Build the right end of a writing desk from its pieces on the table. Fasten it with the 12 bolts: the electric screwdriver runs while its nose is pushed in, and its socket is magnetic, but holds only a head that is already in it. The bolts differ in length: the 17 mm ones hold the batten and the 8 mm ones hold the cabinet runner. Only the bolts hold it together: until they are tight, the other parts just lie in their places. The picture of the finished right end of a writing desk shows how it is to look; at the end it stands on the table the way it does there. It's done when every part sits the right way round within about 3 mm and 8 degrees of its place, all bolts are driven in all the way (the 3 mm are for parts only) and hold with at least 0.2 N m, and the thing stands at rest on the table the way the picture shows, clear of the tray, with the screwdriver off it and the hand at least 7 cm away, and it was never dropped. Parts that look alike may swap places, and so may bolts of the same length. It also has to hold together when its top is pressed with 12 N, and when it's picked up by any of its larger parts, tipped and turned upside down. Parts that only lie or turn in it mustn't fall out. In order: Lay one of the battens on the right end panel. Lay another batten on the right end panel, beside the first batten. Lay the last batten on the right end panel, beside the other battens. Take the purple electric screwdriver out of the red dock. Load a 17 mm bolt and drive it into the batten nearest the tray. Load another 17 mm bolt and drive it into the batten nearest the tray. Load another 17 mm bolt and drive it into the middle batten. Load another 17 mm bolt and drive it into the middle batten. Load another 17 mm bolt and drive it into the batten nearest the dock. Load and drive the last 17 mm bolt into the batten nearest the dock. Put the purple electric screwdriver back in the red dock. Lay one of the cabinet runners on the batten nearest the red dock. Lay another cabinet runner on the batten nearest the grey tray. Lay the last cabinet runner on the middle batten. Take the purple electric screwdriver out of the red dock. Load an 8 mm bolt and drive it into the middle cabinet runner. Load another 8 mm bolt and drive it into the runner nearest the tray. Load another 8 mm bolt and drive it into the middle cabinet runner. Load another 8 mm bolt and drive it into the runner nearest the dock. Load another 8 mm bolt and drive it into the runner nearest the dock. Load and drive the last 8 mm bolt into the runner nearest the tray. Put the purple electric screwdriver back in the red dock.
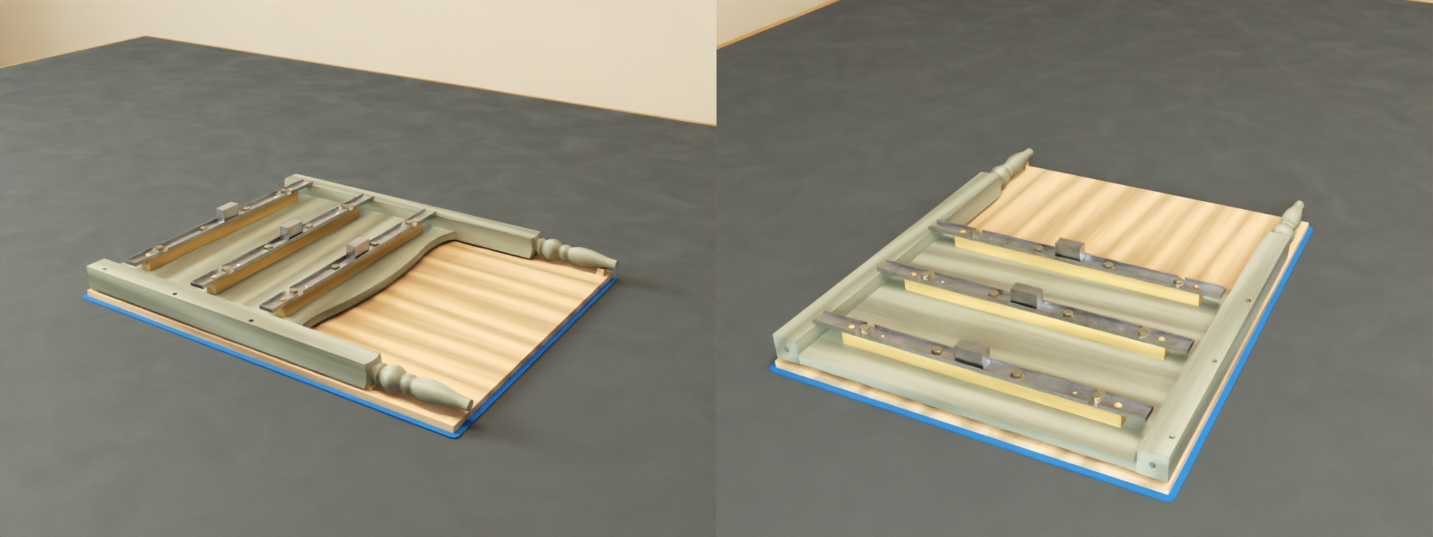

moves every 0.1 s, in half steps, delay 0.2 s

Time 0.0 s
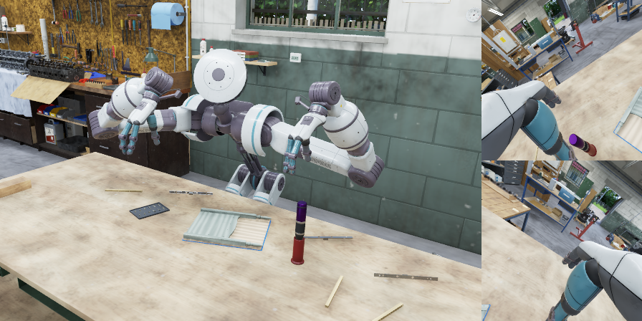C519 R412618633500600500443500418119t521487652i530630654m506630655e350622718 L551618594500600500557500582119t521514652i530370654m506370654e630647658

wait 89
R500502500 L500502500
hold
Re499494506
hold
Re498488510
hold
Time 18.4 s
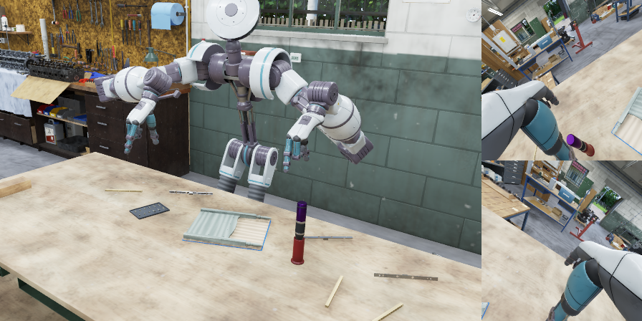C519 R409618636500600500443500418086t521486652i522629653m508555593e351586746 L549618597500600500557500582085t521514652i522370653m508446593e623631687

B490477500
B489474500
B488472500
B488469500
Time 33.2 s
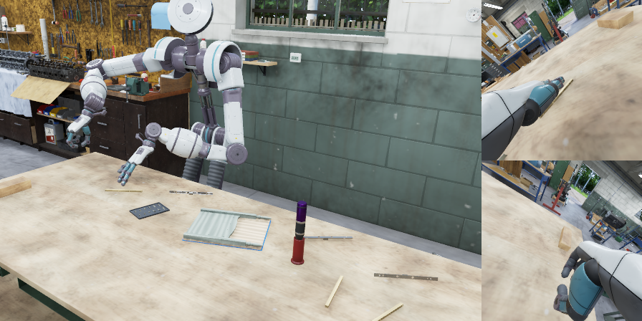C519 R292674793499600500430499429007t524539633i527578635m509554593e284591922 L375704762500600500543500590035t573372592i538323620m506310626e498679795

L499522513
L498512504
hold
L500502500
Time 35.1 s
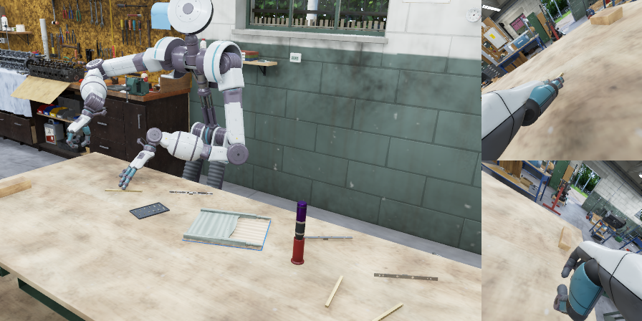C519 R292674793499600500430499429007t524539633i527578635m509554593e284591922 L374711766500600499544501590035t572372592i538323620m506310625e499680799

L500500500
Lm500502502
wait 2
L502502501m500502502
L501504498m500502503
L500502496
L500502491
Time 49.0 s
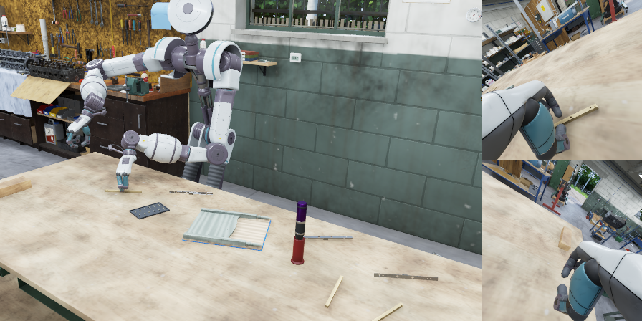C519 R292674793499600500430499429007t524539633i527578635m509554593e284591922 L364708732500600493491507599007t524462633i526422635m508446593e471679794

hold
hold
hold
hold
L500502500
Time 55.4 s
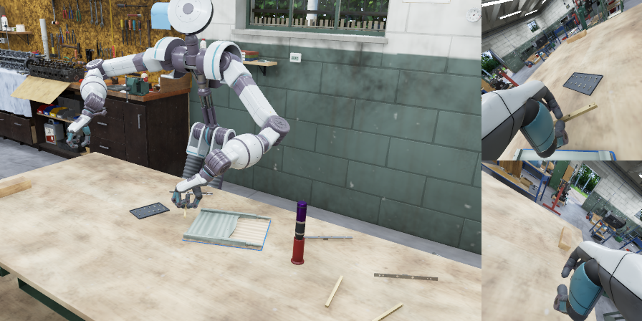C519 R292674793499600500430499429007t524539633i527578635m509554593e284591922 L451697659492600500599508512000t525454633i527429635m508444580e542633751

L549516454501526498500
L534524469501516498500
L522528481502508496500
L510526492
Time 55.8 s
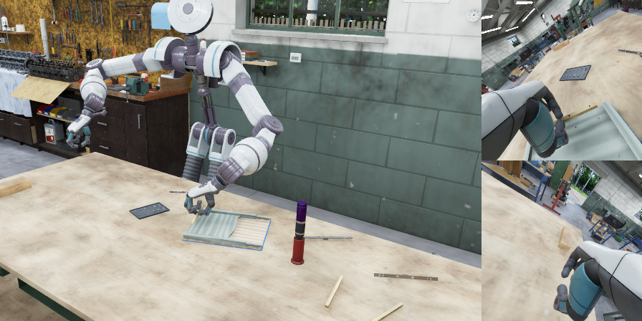C519 R292674793499600500430499429007t524539633i527578635m509554593e284591922 L462699649491600501599509492000t525454633i527429635m508444580e533632744

L504518495499500497500
L501510498
hold
hold
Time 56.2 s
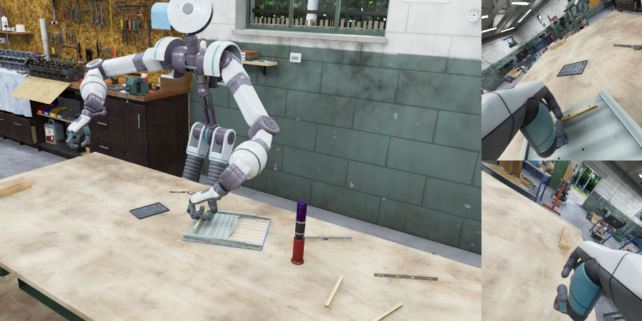C519 R292674793499600500430499429007t524539633i527578635m509554593e284591922 L464703648493600501599507491000t525454633i527429635m508444580e530632743

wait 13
L497500501
L494500504
L490502507
L490502507
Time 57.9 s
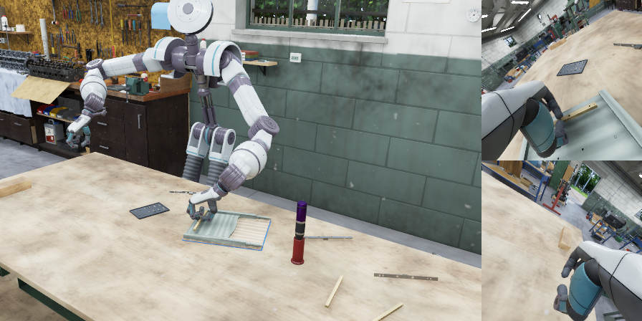C519 R292674793499600500430499429007t524539633i527578635m509554593e284591922 L463703648493600501599507491000t525454633i527429635m508444580e530632743

L491502505
hold
hold
hold
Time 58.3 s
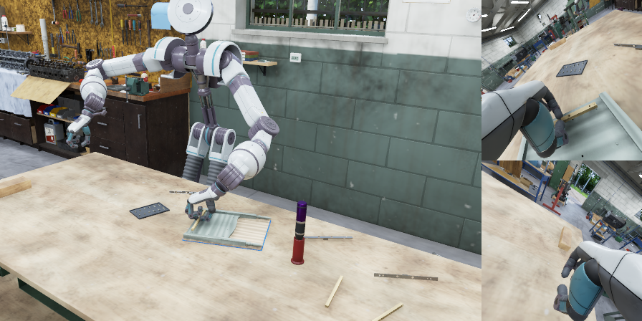C519 R292674793499600500430499429007t524539633i527578635m509554593e284591922 L462704649493600501599507491000t525454633i527429635m508444580e530633743

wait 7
L500504500
L500508500
L500508500
L500504500
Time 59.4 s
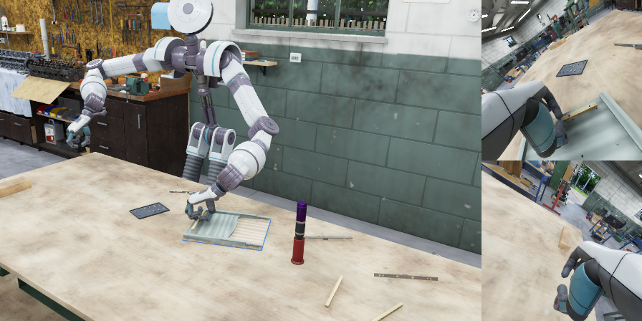C519 R292674793499600500430499429007t524539633i527578635m509554593e284591922 L462705649493600501599507491000t525454633i527429635m508444580e530633743

L500502500
L501504503
L501504503
L501504503
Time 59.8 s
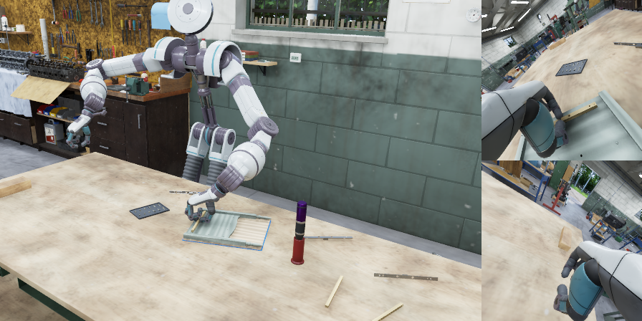C519 R292674793499600500430499429007t524539633i527578635m509554593e284591922 L462706649493600501599507491000t525454633i527429635m508444580e529634743

L500504500
hold
L499504497
L498504495
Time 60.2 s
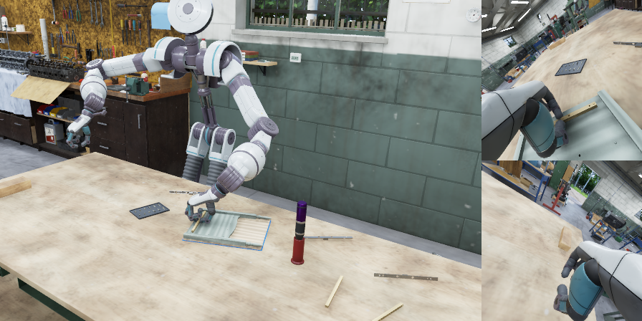C519 R292674793499600500430499429007t524539633i527578635m509554593e284591922 L462706649493600501599507491000t525454632i527429634m508444580e529634744

hold
L501502498
L503502503t500498499
hold
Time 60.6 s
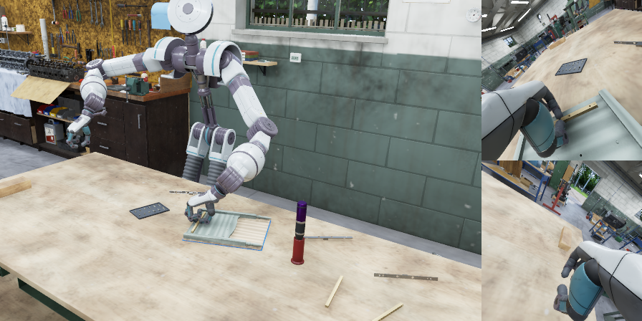C519 R292674793499600500430499429007t524539633i527578635m509554593e284591922 L462707649493600501599507491000t525453632i527430634m508444580e528634743

hold
L500502500
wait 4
Le469538515
hold
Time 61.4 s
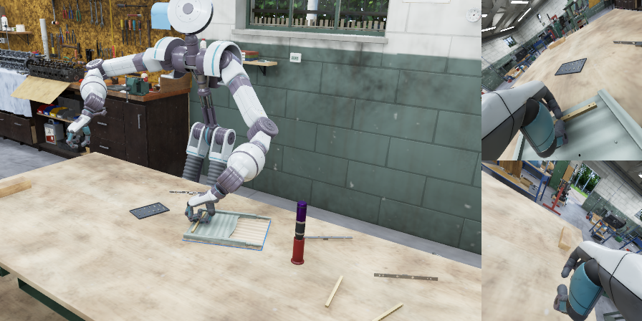C519 R292674793499600500430499429007t524539633i527578635m509554593e284591922 L462707649493600501599507491000t524453632i527430634m508444580e529634743

hold
hold
Lt500499500
Lt500499500i500501500
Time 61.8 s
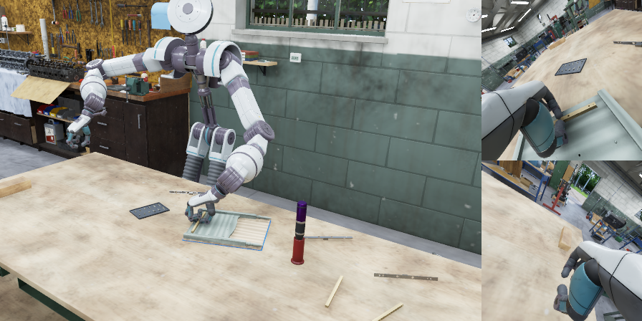C519 R292674793499600500430499429007t524539633i527578635m509554593e284591922 L462707649493600501599507491000t524453632i527430634m508444580e525639745

Lt500501500i500499500
hold
Lt500502500i500498500
Lt500503500i500498500m500500501
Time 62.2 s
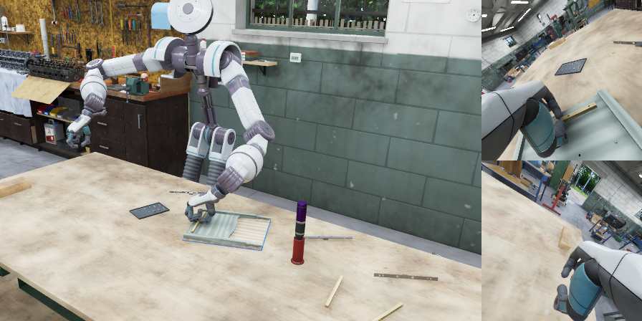C519 R292674793499600500430499429007t524539633i527578635m509554593e284591922 L462707649493600501599507491000t524453632i527429634m508444580e525639745

Lt500504500i499497500
Lt500504500
Li500499500
Lt500503501
Lt500502501
hold
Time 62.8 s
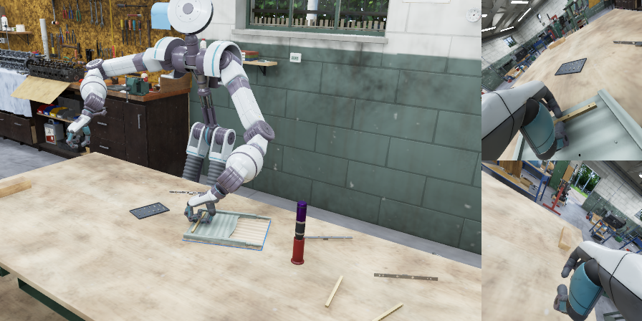C519 R292674793499600500430499429007t524539633i527578635m509554593e284591922 L462707649493600501599507491002t524458632i527426634m508444581e525639745

hold
Lt500501501
hold
Li500499500e484514506
Lt500504501i499497500m500501503
L500500500t500505502i499496501m500501507
L500496500t500505502m500501509
L500490500m500500507
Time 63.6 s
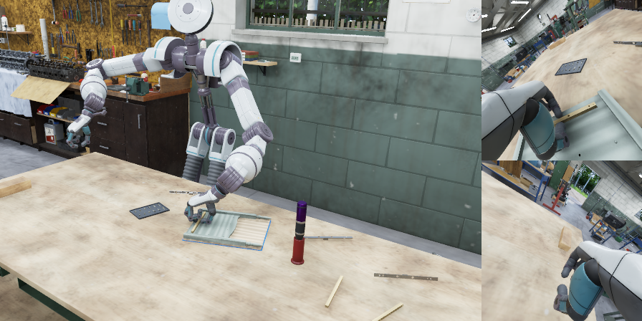C519 R292674793499600500430499429007t524539633i527578635m509554593e284591922 L462707649493600501599507491004t524459632i527425634m508445582e523640746

L500482500t500503501m500500505
L498472499t500499500
L487466499t500498499m500500502
L472466498
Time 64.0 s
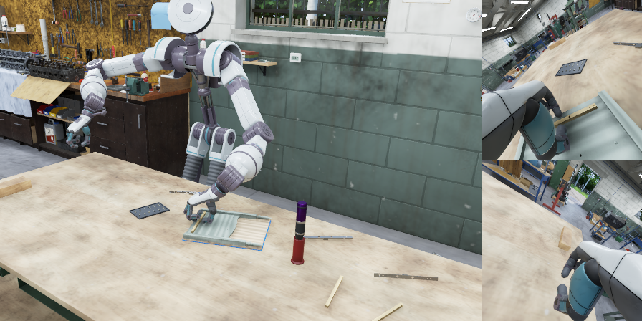C519 R292674793499600500430499429007t524539633i527578635m509554593e284591922 L462704649493600501599507491009t524464634i526422635m508446591e525640746

L452470498m500500501
L435476497
L437482498
L451486497
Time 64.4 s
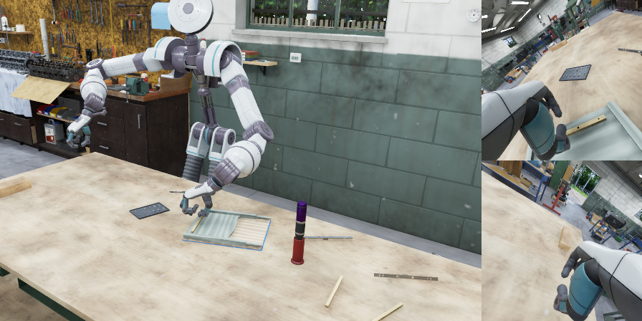C519 R292674793499600500430499429007t524539633i527578635m509554593e284591922 L456698649493600501599507491007t524462633i526422635m509446592e523639745

L472492498
hold
hold
hold
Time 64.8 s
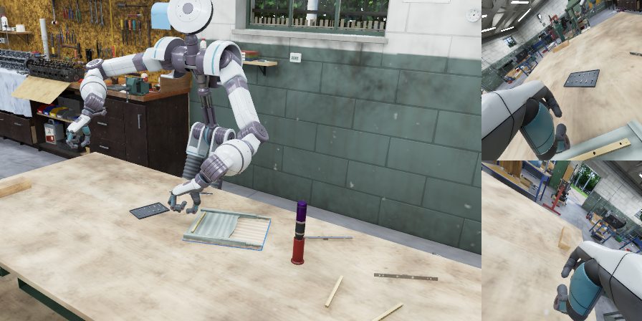C519 R292674793499600500430500429007t524539633i527578635m509554593e284591922 L446695648493600501599507491007t524462633i526422635m509446592e517639743

L500500500
hold
hold
hold
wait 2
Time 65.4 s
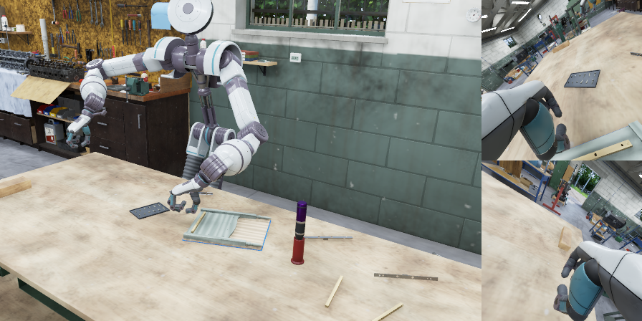C519 R292674793499600500430499429007t524539633i527578635m509554593e284591922 L446695648493600501599507491007t524462633i526422635m509446592e517639743

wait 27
L500492500
L500480500500498500500
L500458500501494498500
L499440502501490498500
L500420500499488497500
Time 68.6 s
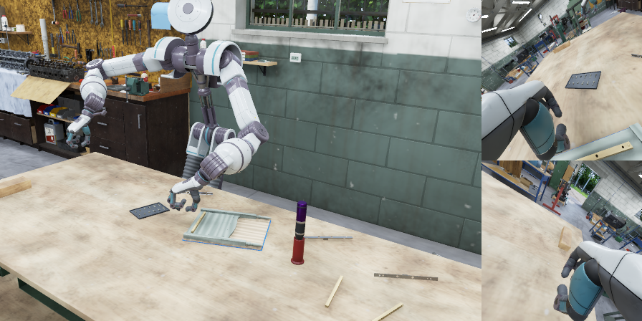C519 R292674793499600500430499429007t524539633i527578635m509554593e284591922 L446690648494600501600507493007t524462633i526422635m509446592e519638743

L500408500499488497500
L498398499499486497500
L498396499502484496500
L498398499502486496500
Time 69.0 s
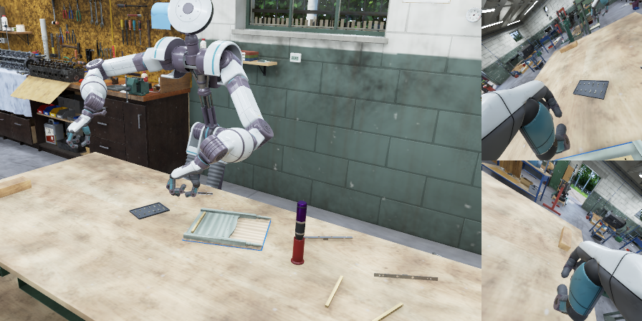C519 R292674793499600500430499429007t524539633i527578635m509554593e284591922 L446671648496600500600504502007t524462633i526422635m509446592e525634742

L500398500502486496500
L500406500501486498500
L501416498499488497500
L501440498501492498500
